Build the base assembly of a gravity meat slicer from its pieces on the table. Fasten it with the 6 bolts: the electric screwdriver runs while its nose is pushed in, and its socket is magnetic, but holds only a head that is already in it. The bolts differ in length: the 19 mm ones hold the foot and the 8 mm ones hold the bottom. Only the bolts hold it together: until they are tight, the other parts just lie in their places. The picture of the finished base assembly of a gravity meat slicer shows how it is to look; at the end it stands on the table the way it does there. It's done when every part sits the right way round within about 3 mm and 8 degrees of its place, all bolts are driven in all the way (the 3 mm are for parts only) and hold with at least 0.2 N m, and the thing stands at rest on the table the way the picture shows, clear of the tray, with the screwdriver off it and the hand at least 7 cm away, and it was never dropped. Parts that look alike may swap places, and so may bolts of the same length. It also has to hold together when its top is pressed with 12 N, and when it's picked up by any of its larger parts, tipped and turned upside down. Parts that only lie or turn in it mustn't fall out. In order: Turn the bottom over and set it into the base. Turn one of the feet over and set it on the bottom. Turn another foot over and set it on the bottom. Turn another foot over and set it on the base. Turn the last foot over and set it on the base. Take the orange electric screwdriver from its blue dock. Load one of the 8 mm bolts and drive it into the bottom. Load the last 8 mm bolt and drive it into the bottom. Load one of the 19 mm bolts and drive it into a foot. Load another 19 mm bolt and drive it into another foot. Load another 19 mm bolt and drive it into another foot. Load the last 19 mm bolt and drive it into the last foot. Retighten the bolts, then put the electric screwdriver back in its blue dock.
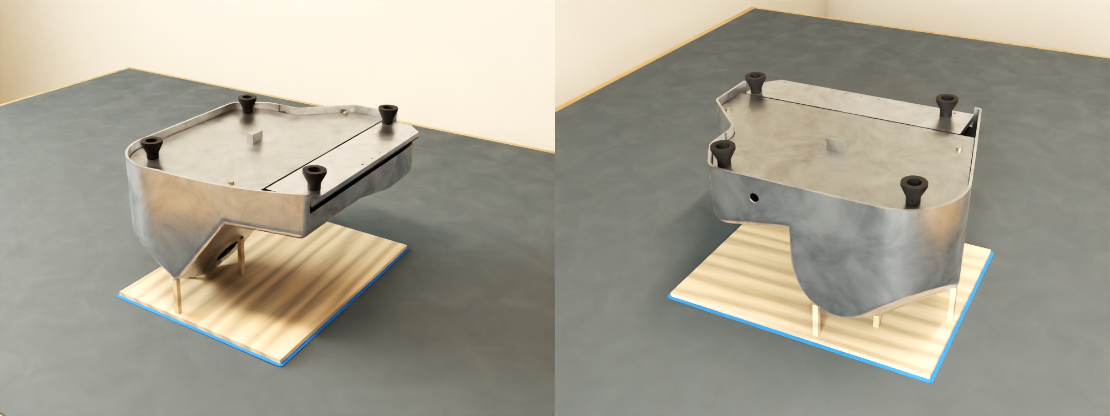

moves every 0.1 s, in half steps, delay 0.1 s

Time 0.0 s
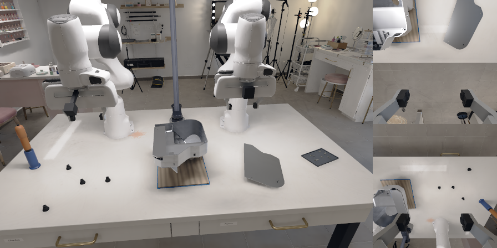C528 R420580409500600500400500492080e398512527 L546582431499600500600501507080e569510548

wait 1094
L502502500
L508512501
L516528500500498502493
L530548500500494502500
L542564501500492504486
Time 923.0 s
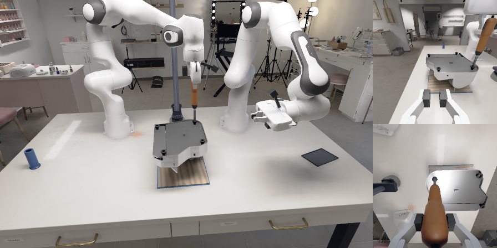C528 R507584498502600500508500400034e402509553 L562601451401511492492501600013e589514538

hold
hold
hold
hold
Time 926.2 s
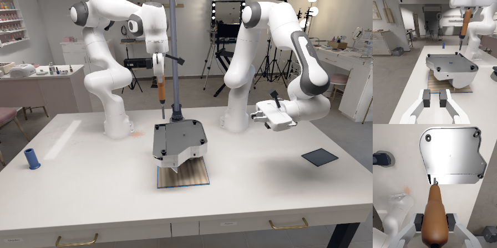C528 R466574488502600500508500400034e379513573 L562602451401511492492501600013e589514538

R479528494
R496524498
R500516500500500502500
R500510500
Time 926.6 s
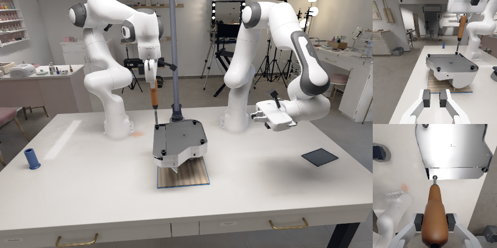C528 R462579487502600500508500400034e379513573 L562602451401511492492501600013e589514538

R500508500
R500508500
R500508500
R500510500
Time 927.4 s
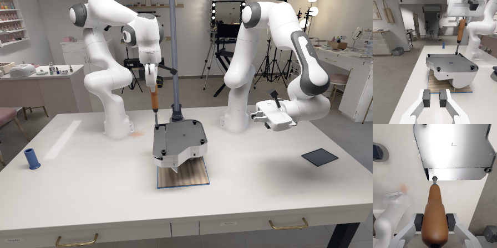C528 R462583487501600500508500400034e379513573 L562602451401511492492501600013e589514538

hold
hold
hold
hold
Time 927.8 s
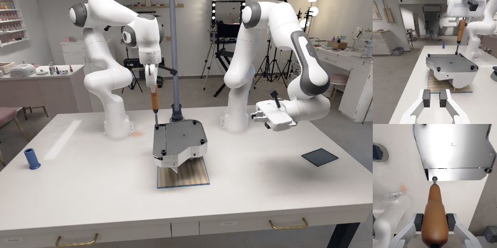C528 R462583487501600500508500400034e379513572 L562602451401511492492501600013e589514538

hold
hold
hold
hold
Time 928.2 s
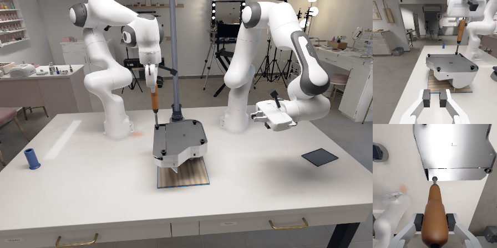C528 R462583487501600500508500400034e379513572 L562602451401511492492501600013e589514538

hold
hold
hold
hold
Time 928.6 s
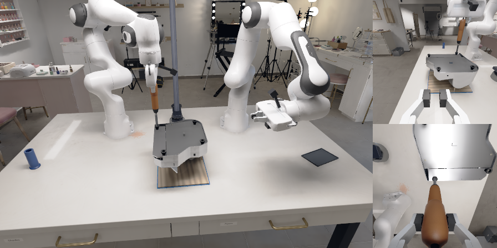C528 R462583487501600500508500400034e379513572 L562602451401511492492501600013e589514538

hold
hold
hold
hold
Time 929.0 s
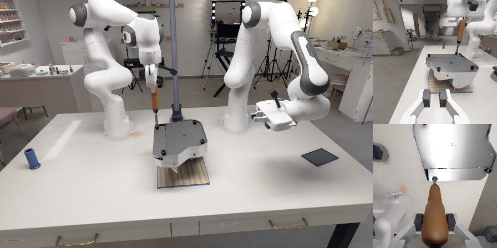C528 R462583487501600500508500400034e379513572 L562602451401511492492501600013e589514538

hold
R500506502
R498510502
R498510502
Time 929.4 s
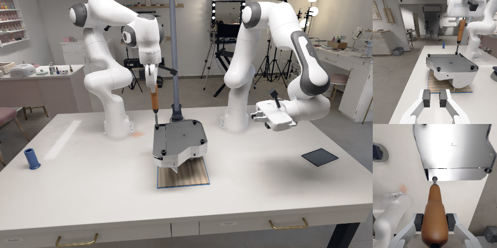C528 R462583487501600499508499400034e379513573 L562602451401511492492501600013e589514538

R498508500
R500508500
hold
hold
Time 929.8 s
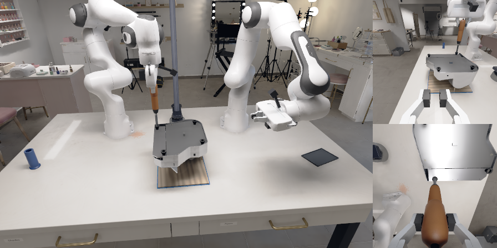C528 R462584487501600500509499400034e379513573 L562601451401511492492501600013e589514538

hold
hold
hold
hold
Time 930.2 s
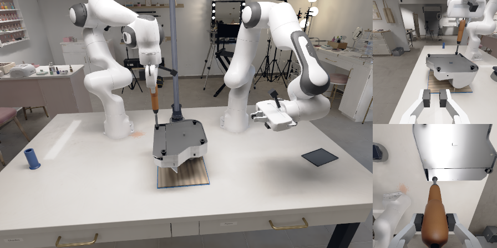C528 R462584487501600500508500400034e379513572 L562602451401511492492501600013e589514538

hold
hold
hold
hold
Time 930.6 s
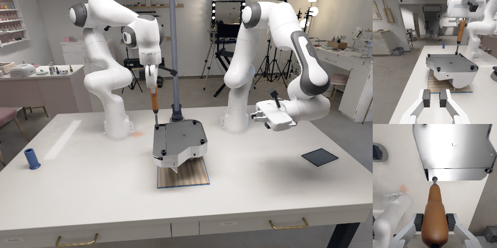C528 R462584487501600500508500400034e379513572 L562602451401511492492501600013e589514538

hold
hold
hold
hold
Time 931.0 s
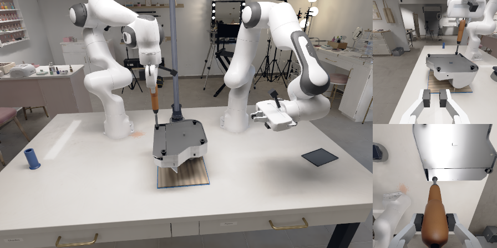C528 R462584487501600500508500400034e379513572 L562602451401511492492501600013e589514538

hold
hold
hold
hold
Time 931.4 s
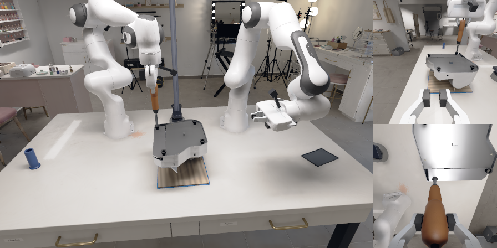C528 R462584487501600500508500400034e379513572 L562602451401511492492501600013e589514538

hold
hold
hold
hold
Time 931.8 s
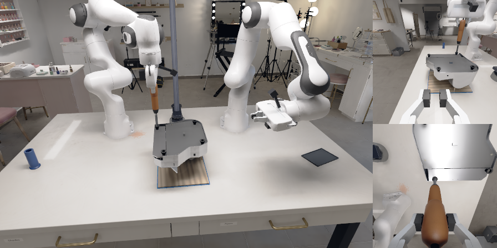C528 R462584487501600500508500400034e379513572 L562602451401511492492501600013e589514538

hold
hold
hold
hold
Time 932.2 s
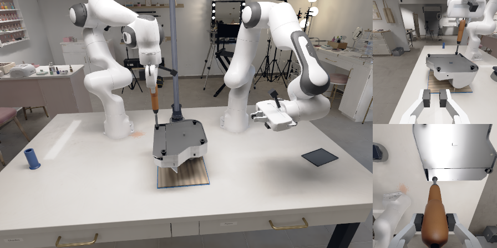C528 R462584487501600500508500400034e379513572 L562602451401511492492501600013e589514538

hold
hold
hold
hold
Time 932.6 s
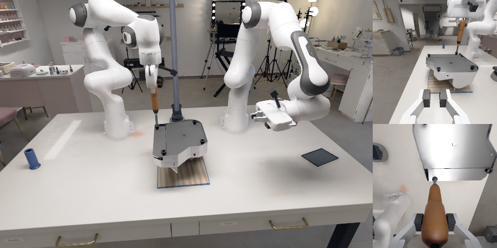C528 R462584487501600500508500400034e379513572 L562602451401511492492501600013e589514538

hold
hold
hold
hold
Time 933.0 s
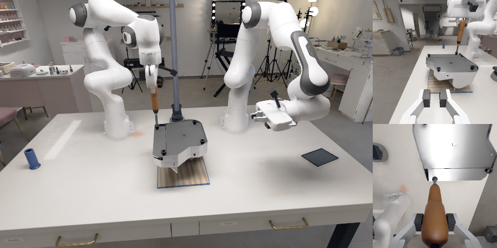C528 R462584487501600500508500400034e379513572 L562602451401511492492501600013e589514538

hold
hold
hold
hold
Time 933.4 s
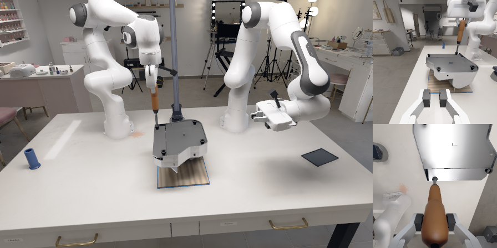C528 R462584487501600500508500400034e379513572 L562602451401511492492501600013e589514538

hold
hold
hold
hold
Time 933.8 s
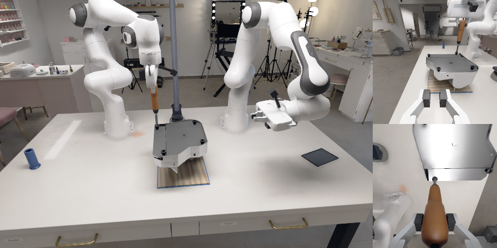C528 R462584487501600500508500400034e379513572 L562602451401511492492501600013e589514538

hold
hold
hold
hold
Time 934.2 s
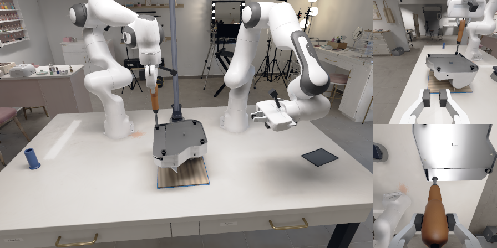C528 R462584487501600500508500400034e379513572 L562602451401511492492501600013e589514538

hold
hold
hold
hold
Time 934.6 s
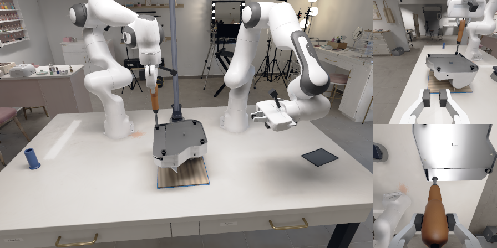C528 R462584487501600500508500400034e379513572 L562602451401511492492501600013e589514538

hold
hold
hold
hold
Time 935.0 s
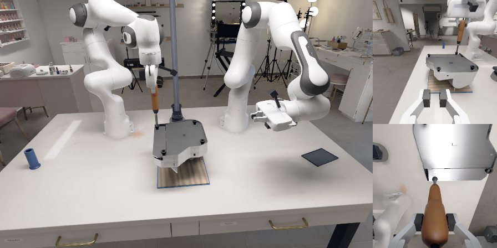C528 R462584487501600500508500400034e379513572 L562602451401511492492501600013e589514538

hold
R498500502
R498488500
R498472500
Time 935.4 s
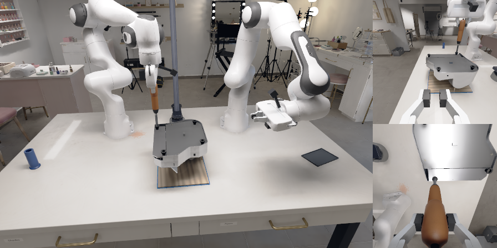C528 R462583487501600499508499400034e379513573 L562601451401511492492501600013e589514538

R500458498
R505452487500504500500
R510464467500510500500
R513478444500518500500
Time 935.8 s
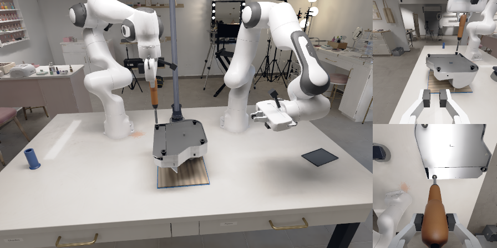C528 R462575485502600500506499400034e381512571 L562601451401511492492501600013e589514538

R517488421500524500500
R521492407500526500500
R522496403500526500500
R522498403498526500500
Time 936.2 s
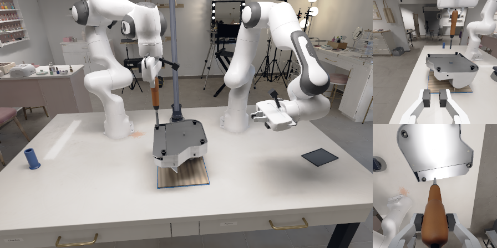C528 R466573467501600500488500401034e391509558 L562602451401511492492501600013e588514538

R522498401498528500500
R522496401500528500500
R520494401500526498500
R518500413498524498500
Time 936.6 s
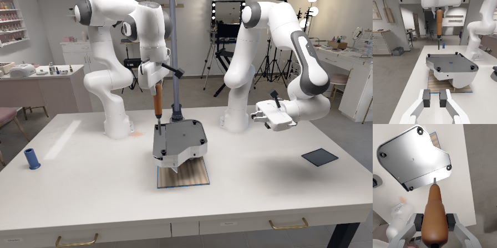C528 R471573446500600500468500405034e401509540 L562602451401511492492501600013e588514538

R512516436498518500500
R510526463498510500500
R504526485
R500522498
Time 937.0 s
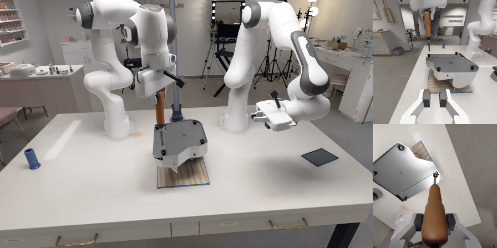C528 R474576434500600500457500410034e405511532 L562602451401511492492501600013e588514538

R500516502
R500512502
R500508502
R500508500
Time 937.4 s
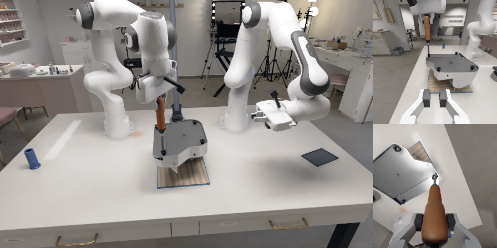C528 R474580434501600499457499410034e405511532 L562602451401511492492501600013e589514538

R500508500
R500508500
R500512502
R500512500
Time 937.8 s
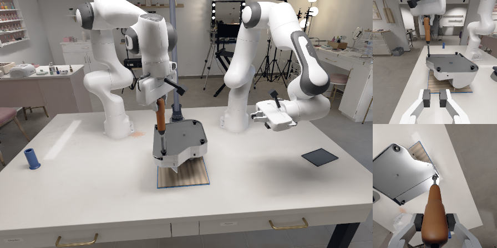C528 R474581434501600499457499410034e406511532 L562602451401511492492501600013e589514538

R500514502
R498514502
hold
hold
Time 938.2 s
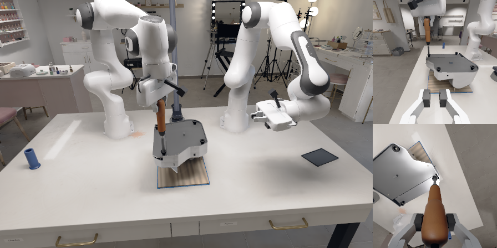C528 R474583434501600499457500410034e406511532 L562602451401511492492501600013e589514538

hold
hold
hold
hold
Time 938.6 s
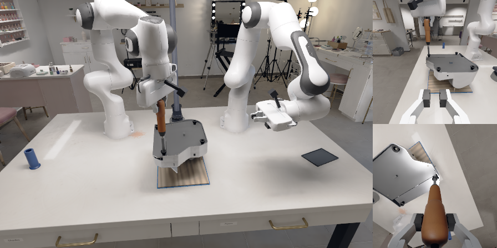C528 R474583434501600499457500410034e406511532 L562602451401511492492501600013e589514538

hold
hold
hold
hold
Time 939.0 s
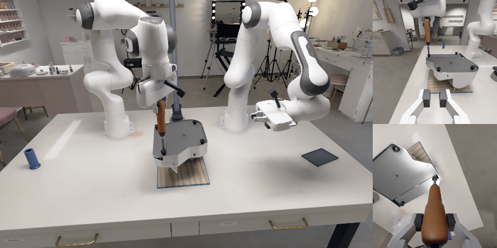C528 R474583434501600499457500410034e406511532 L562602451401511492492501600013e589514538

hold
hold
hold
hold
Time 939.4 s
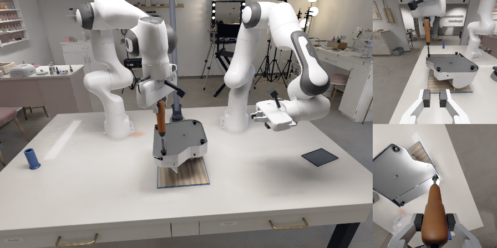C528 R474583434501600499457500410034e406511532 L562602451401511492492501600013e589514538

hold
hold
hold
R500506500
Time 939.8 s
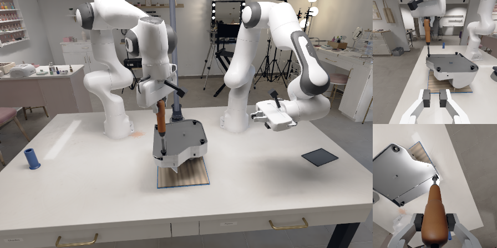C528 R474583434501600499457500410034e406511532 L562602451401511492492501600013e589514538

R498510500
R498510500
R498508500
hold
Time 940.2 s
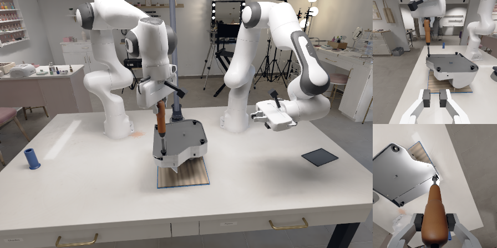C528 R474583434501600499458500409034e406511532 L562601451401511492492501600013e589514538

hold
hold
hold
hold
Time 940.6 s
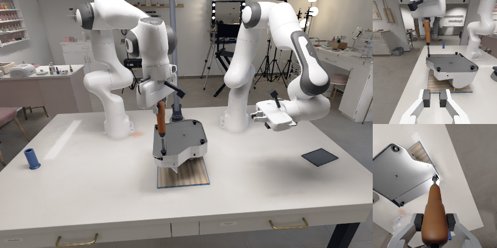C528 R474583434501600499457500410034e406511532 L562601451401511492492501600013e589514538

hold
hold
hold
hold
